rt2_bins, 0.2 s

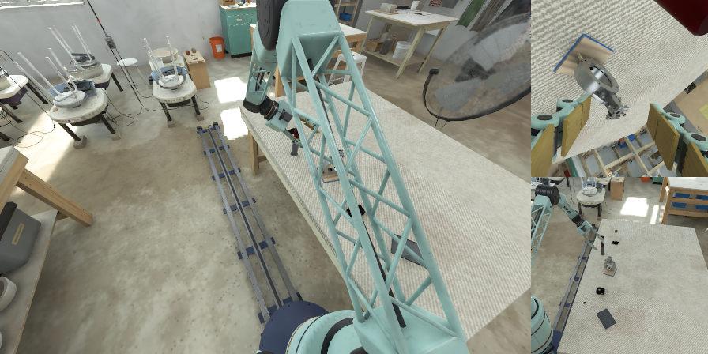R 843 156 225, 10 -82 -56, 75 -30 59, 78. Base. Head 12 50. Camera 55 226 820, 63 13 -77, 21 -98 0

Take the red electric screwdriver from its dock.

0 131 137 129 159 109 109 129 128 128 128 128 128
